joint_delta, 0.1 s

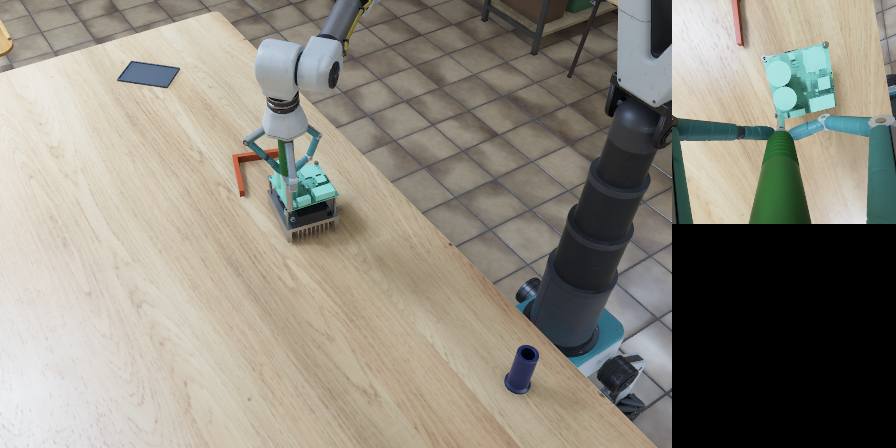R joints 67 50 -80 90 76 -85 -90, 594 -345 164, -5 -2 -100, -62 78 1, 21, tips 0 -19 165, 13 6 165, -17 7 166. Torso joints 487. Base. Camera 1096 591 1141, -38 -58 -72, -84 54 1

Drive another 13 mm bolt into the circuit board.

R501500500501499498501485t500518490i484490486m520485485 B500500500
